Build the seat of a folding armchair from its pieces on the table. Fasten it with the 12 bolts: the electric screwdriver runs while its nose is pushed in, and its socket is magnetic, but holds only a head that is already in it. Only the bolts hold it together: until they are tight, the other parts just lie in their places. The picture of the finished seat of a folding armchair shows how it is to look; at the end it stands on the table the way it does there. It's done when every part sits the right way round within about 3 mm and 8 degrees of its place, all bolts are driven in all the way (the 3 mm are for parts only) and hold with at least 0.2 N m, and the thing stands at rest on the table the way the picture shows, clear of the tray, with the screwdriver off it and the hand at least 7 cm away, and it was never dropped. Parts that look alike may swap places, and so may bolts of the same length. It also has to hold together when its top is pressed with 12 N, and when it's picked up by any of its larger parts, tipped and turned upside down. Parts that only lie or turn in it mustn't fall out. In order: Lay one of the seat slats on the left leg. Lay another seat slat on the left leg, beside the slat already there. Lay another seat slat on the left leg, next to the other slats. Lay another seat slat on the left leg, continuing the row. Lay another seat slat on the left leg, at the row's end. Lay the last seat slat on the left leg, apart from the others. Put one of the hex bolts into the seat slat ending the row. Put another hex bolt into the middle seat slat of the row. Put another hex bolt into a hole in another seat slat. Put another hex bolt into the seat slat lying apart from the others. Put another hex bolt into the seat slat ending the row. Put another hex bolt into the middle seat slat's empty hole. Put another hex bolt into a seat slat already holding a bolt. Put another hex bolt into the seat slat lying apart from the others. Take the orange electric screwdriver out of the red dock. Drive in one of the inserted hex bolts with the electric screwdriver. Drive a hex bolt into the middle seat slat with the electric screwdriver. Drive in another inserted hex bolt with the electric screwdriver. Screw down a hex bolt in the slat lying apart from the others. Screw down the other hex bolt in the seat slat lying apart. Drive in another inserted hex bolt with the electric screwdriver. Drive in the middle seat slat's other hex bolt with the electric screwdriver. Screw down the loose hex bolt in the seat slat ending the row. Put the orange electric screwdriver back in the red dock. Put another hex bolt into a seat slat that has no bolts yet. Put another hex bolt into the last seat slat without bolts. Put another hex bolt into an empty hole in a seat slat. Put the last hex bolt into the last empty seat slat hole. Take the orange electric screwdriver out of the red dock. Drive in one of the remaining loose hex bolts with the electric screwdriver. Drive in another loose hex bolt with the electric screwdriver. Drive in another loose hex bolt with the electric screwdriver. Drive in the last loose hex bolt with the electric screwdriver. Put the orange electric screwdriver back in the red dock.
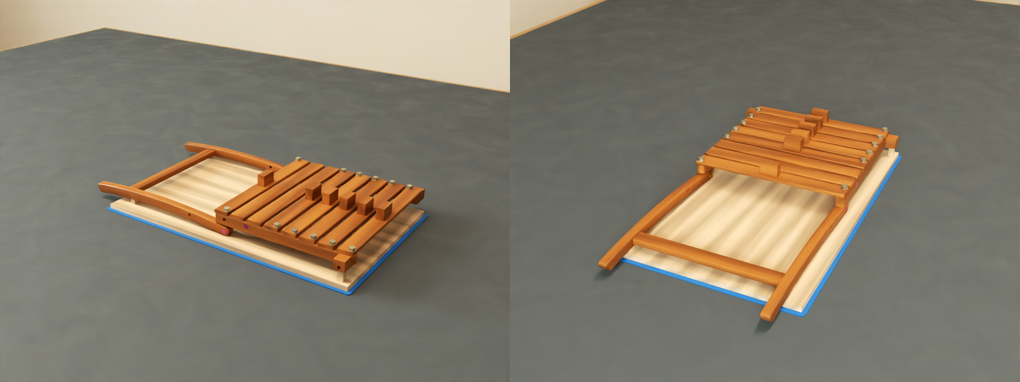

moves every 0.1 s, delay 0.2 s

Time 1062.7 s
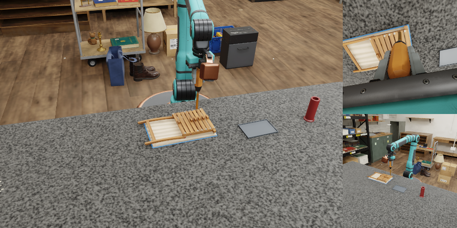C536 R534670540500600500596500528031

hold
hold
hold
hold
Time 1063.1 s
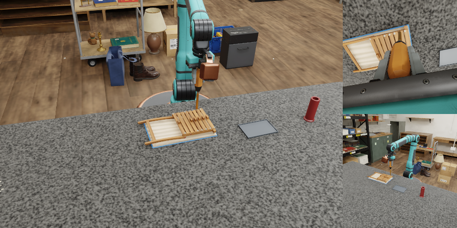C536 R534670540500600500596500528031

hold
hold
hold
R499500501
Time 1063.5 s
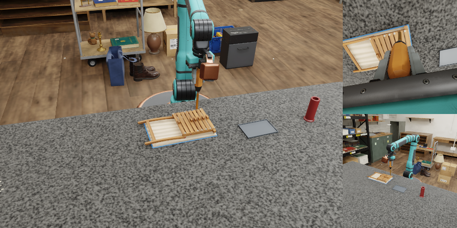C536 R534670540500600500596500528031

R499501501
R499502501
R499503501
hold
